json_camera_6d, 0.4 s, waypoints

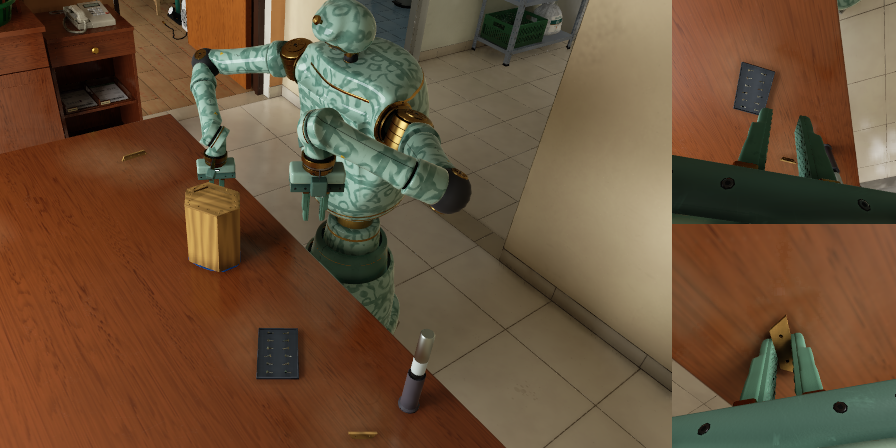R -368 -92 1869, -9 78 62, -97 7 -23, 16. L -48 -22 1298, -9 78 62, 99 -1 16, 24. Base. Camera 1133, 9 -78 -62
{"right": {"position": [-0.368, -0.092, 1.869], "rotation": [0.227, 0.622, -0.749, -0.970, 0.075, -0.231], "gripper": 0.016}, "left": {"position": [-0.048, -0.022, 1.298], "rotation": [-0.129, -0.628, 0.768, 0.987, -0.009, 0.158], "gripper": 0.024}, "base": [0.000, 0.000, 0.000]}

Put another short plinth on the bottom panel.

{"right": {"position": [-0.366, -0.121, 1.832], "rotation": [0.219, 0.623, -0.751, -0.972, 0.069, -0.225], "gripper": 0.009}, "left": {"position": [-0.048, -0.022, 1.298], "rotation": [-0.128, -0.627, 0.768, 0.987, -0.009, 0.157], "gripper": 0.024}, "base": [0.000, 0.000, 0.000]}
